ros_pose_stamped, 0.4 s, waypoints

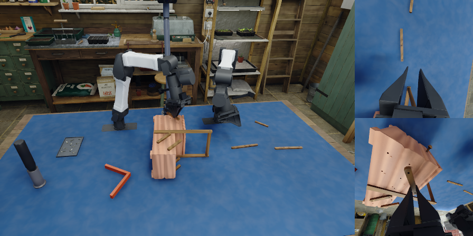R 261 -6 190, 27 19 -94, -60 80 -1, 11. L 337 289 173, 23 31 -92, 97 -14 19, 27. Camera 1113 -134 744, -82 14 -55, 15 99 2
right_pose: {position: {x: 0.2607, y: -0.0055, z: 0.1897}, orientation: {x: -0.312, y: 0.935, z: 0.049, w: 0.159}}
right_gripper: {position: 0.0106}
left_pose: {position: {x: 0.3371, y: 0.2894, z: 0.1728}, orientation: {x: -0.731, y: -0.654, z: -0.191, w: 0.040}}
left_gripper: {position: 0.0275}

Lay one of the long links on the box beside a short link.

right_pose: {position: {x: 0.2605, y: -0.0027, z: 0.1853}, orientation: {x: -0.311, y: 0.935, z: 0.051, w: 0.162}}
right_gripper: {position: 0.0078}
left_pose: {position: {x: 0.3233, y: 0.3109, z: 0.0955}, orientation: {x: -0.694, y: -0.698, z: -0.131, w: 0.117}}
left_gripper: {position: 0.0270}
